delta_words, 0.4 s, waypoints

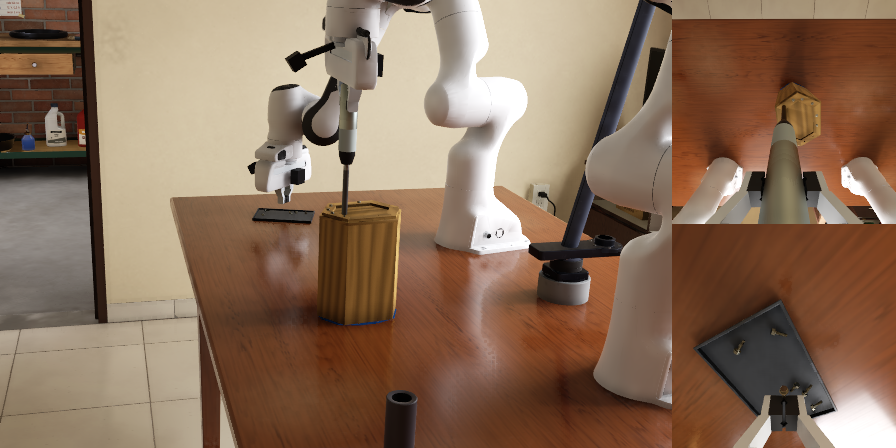R -114 580 2117, 0 100 -2, 53 2 85, 2. L 28 225 1445, -1 100 0, -25 0 97, 31. Camera 626, 1 29 96, 100 -3 0

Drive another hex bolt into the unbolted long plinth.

R right 12 up 43 near 44 tipnear 9 cw 26 tipright 6 open 2 L right 1 down 3 tipaway 0 close 10
